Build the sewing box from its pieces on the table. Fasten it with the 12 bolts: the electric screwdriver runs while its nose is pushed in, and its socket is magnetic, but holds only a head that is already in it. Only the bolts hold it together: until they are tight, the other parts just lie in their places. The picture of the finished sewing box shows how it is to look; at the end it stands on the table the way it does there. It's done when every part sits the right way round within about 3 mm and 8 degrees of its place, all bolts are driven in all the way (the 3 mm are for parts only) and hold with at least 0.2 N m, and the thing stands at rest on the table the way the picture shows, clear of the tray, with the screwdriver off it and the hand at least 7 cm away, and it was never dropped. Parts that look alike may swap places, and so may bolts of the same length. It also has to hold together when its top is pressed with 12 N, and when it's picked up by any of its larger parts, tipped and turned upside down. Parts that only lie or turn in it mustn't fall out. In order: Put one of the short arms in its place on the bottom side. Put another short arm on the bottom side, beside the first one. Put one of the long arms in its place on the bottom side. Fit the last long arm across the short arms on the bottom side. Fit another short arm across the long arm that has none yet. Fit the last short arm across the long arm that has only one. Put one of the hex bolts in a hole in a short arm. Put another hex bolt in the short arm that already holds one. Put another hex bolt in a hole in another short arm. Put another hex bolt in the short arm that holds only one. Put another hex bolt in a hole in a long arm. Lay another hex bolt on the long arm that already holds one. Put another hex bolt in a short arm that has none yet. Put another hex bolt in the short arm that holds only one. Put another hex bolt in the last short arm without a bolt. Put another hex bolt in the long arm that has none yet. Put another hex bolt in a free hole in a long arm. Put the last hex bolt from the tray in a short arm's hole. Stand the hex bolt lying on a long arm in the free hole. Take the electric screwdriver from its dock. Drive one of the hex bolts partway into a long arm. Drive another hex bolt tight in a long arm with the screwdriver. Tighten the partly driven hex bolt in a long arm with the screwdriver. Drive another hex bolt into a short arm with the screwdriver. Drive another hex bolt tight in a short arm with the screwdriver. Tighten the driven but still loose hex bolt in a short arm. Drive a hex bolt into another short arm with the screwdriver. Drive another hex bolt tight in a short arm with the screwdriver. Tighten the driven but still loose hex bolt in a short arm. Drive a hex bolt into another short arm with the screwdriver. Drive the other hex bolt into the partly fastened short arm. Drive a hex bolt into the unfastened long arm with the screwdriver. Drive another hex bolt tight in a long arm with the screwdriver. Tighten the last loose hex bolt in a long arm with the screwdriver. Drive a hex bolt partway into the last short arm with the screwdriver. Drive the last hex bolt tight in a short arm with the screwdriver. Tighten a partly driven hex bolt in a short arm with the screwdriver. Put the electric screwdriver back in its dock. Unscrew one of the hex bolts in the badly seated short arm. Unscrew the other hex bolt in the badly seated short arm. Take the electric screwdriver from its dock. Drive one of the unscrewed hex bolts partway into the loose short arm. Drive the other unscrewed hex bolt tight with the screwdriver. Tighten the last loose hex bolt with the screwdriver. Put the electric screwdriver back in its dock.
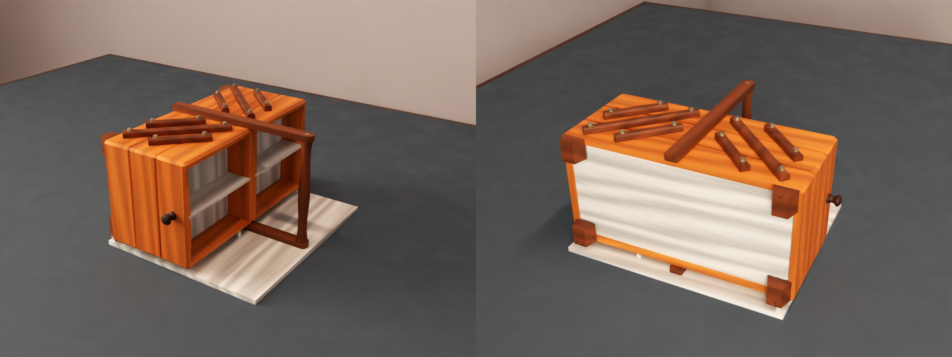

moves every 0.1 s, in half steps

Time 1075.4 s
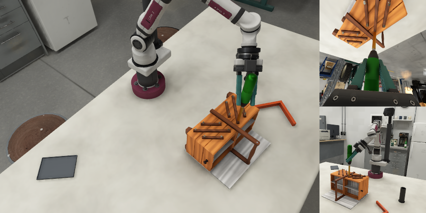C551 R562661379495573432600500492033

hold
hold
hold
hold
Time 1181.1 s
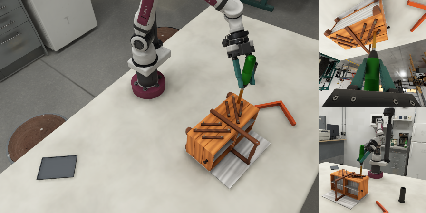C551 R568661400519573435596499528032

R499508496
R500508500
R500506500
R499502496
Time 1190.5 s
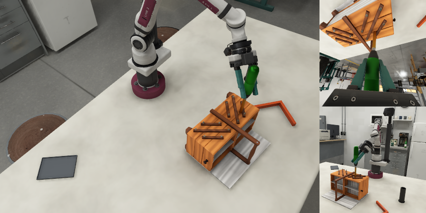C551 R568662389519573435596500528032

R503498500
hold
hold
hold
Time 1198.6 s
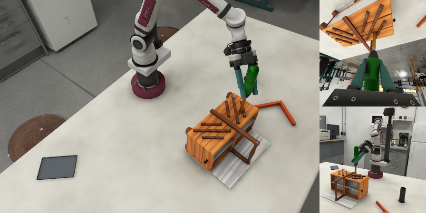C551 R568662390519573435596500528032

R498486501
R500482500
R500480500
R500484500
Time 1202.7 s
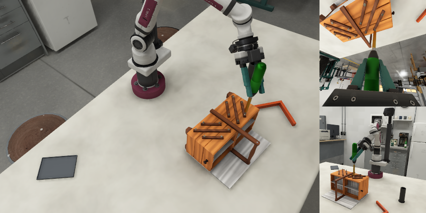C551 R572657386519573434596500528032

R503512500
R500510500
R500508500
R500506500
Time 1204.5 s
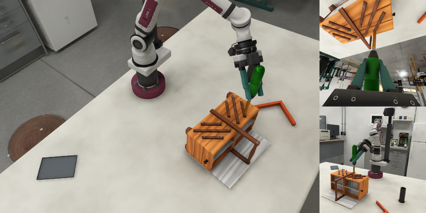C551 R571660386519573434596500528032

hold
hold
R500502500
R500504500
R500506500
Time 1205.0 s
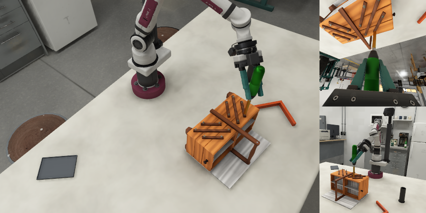C551 R571660386519573434596500528032

R500506500
R500508500
hold
R499506498
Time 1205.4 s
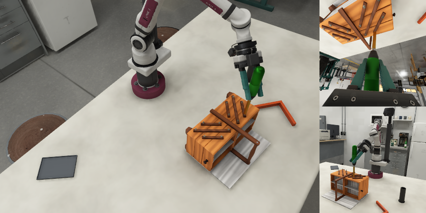C551 R571660386519573434596500528032

hold
hold
hold
hold
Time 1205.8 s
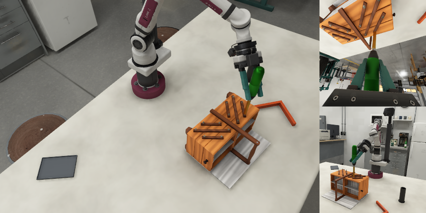C551 R571661386520573435596499528032

hold
hold
hold
hold
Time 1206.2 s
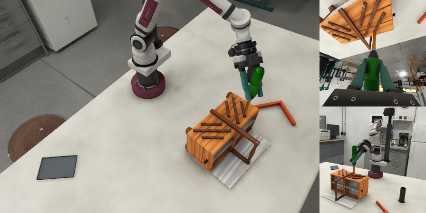C551 R571661386520573435596499528032

hold
R500506500
R500508500
hold
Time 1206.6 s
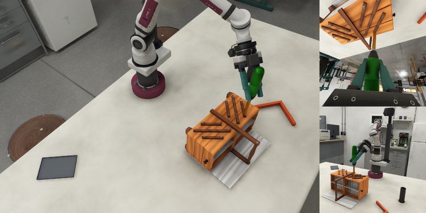C551 R571661386519573434596499528032

hold
R499506498
hold
hold
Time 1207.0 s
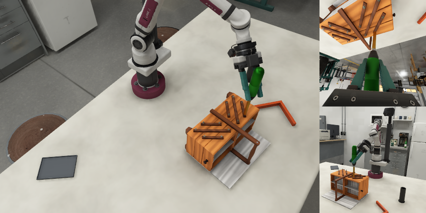C551 R571661386520573435596499528032

hold
hold
hold
hold
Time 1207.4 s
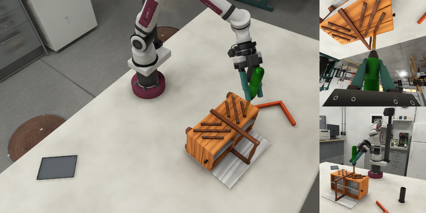C551 R571661386520573435596499528032

hold
hold
R500506500
hold
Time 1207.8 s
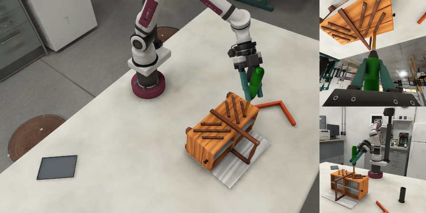C551 R571661386519573435596499528032

R500506500
hold
R502506499
hold
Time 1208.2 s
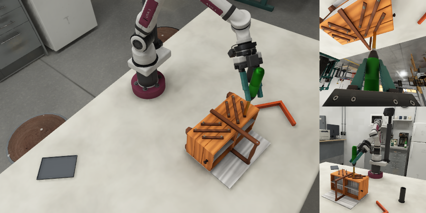C551 R571662386519573435596500528032

hold
hold
R500504500
hold
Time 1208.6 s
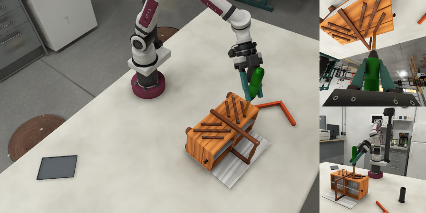C551 R571662386519573434596500528032

hold
R500504500
hold
hold
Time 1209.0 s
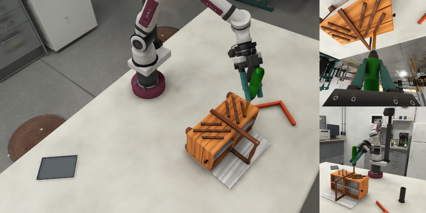C551 R571662386519573434596500528032

hold
hold
hold
hold
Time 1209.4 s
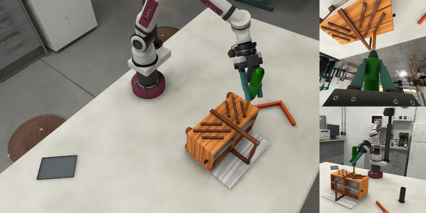C551 R571662386519573434596500528032

hold
hold
hold
hold
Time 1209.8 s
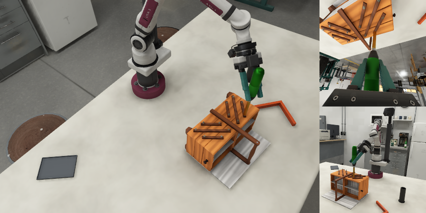C551 R571662386519573434596500528032

hold
hold
hold
hold
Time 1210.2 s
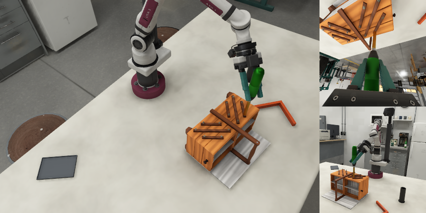C551 R571662386519573434596500528032

hold
hold
hold
hold
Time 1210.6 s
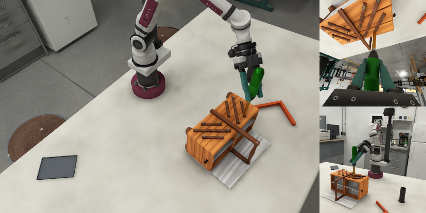C551 R571662386519573434596500528032

hold
hold
R500500500
R500498500
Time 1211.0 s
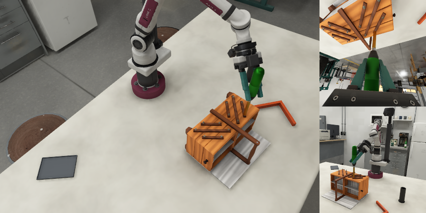C551 R571661386519573434596500528032

R503494500
R503488500
R503484500
R501484502
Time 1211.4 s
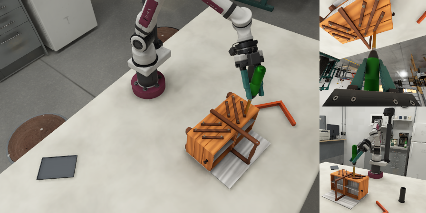C551 R572659386519573435596500528032

R500488503
R499486506500498500500
R501486522498492501500
R504488539498486501500
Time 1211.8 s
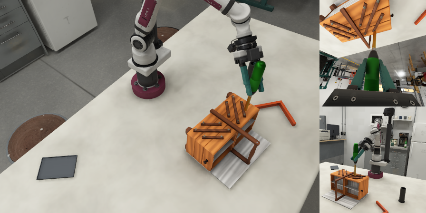C551 R572657389522573435595500532032

R506492553500482500500
R506498560500480500500
R505502548500484500500
R502502530500490500500
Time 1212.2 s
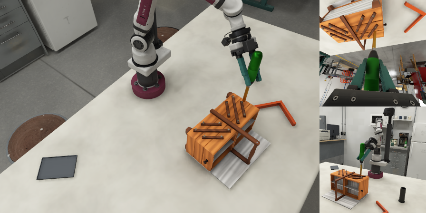C551 R573656400530572437590500543032

R501502514503494500500
hold
R501498502500500500500
hold
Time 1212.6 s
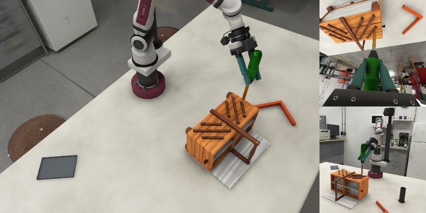C551 R573657401531573438590500545032

hold
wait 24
R499502498
R499510498
R497516500503500500500
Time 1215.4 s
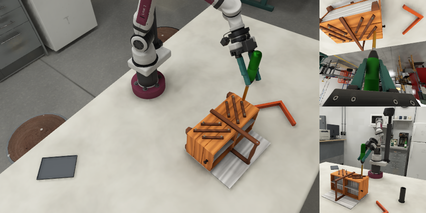C551 R573657401531572438590500544032

R498514501
R500508500500500500500
R500504500
R500504500
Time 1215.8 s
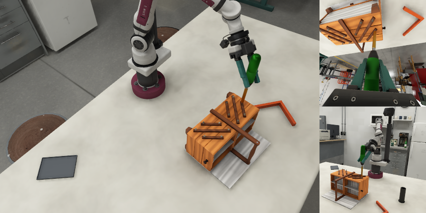C551 R573660401530573439590500544032

R500506500
R500508500
R500510500
hold
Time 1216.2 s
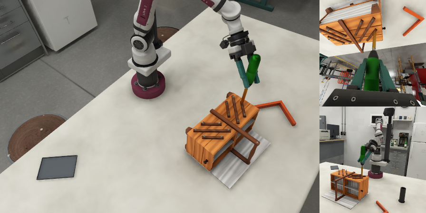C551 R573661401530573439590500544032

hold
hold
hold
hold
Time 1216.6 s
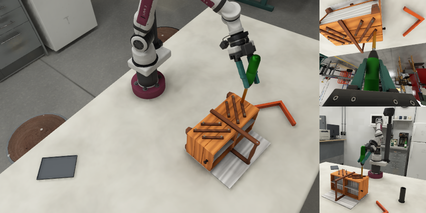C551 R573661401530573439590500544032

hold
hold
hold
hold
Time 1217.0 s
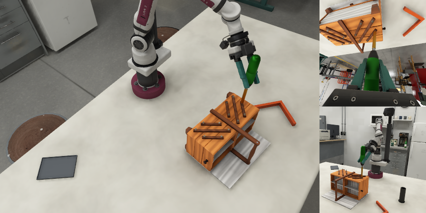C551 R573661401530573439590500545032

hold
hold
hold
hold
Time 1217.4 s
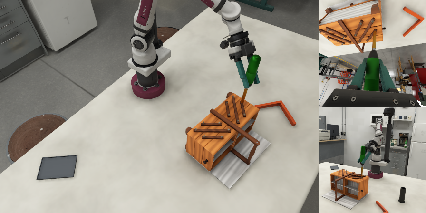C551 R573661401530573439590500544032

hold
hold
hold
hold
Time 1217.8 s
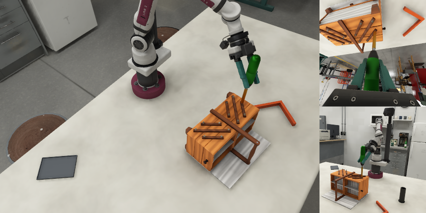C551 R573661401530573439590500544032

hold
hold
hold
hold
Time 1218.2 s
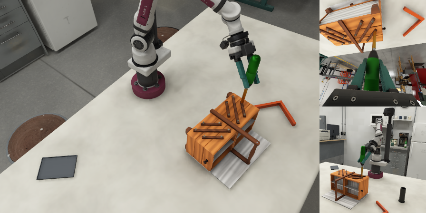C551 R573661401530573439590500544032

hold
hold
hold
hold
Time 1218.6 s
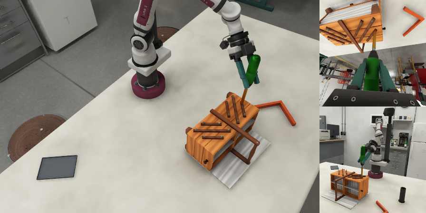C551 R573661401530573439590500544032

hold
hold
hold
R499506498
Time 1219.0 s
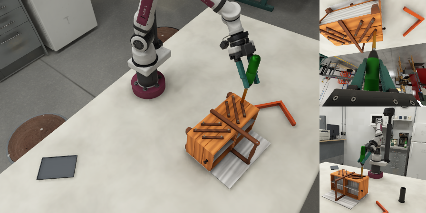C551 R573661401530573439590500544032

hold
hold
hold
hold
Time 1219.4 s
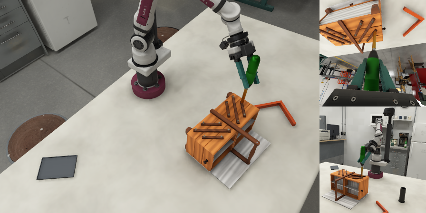C551 R573661401531573439590500544032

hold
hold
hold
hold
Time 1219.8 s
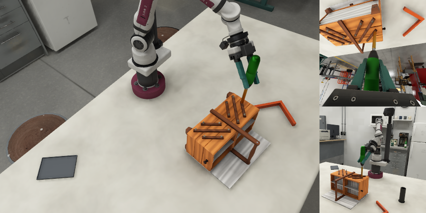C551 R573662401531573439590500544032

hold
hold
hold
hold
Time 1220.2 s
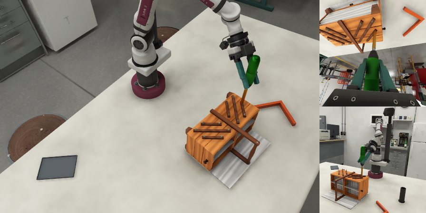C551 R573662401531573439590500544032

hold
hold
hold
hold
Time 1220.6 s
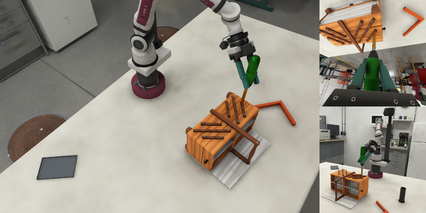C551 R573662401531573439590500544032

hold
R500506500
hold
hold
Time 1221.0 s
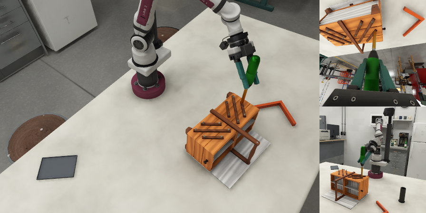C551 R573662401531573439590500544032

hold
hold
R499504498
hold
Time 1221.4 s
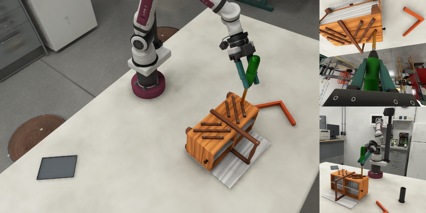C551 R573662401531573439590500545032

hold
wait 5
R500502500
R499500498
R499496498
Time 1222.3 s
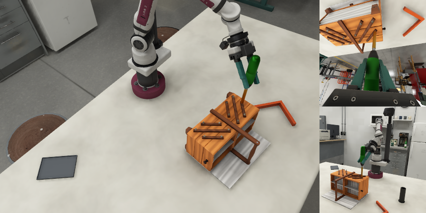C551 R573661401531573439590500545032

R500490500
R500486500
R501484502
R500486500
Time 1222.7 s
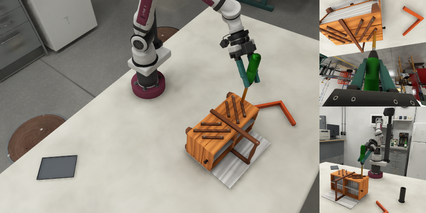C551 R573659401530573439590500544032

R496486498500502500500
R486484491500506500500
R470486475500514500500
R453490462500522500500
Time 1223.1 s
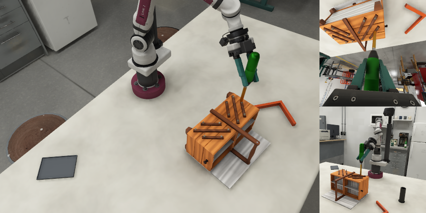C551 R569657398527573438592500540032

R444496457498528501500
R440500455498530501500
R439500450498530501500
R441498449498532501500
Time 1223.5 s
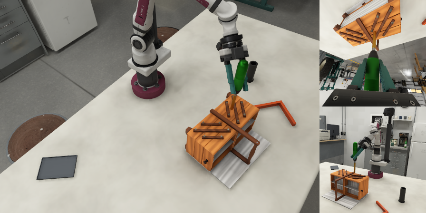C551 R557657388514573433598500520032

R441500449498532501500
R443500455498528501500
R459502468498520501500
R476504480498512501500
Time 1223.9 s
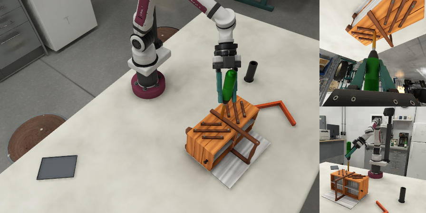C551 R546657379501573431600500501032

R489502491500506500500
hold
hold
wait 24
R499500498
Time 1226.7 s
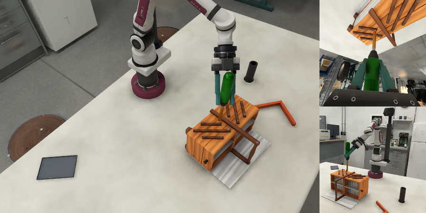C551 R545657377499573431600500498032

R498504494
R499506491
R501506494
R500506497
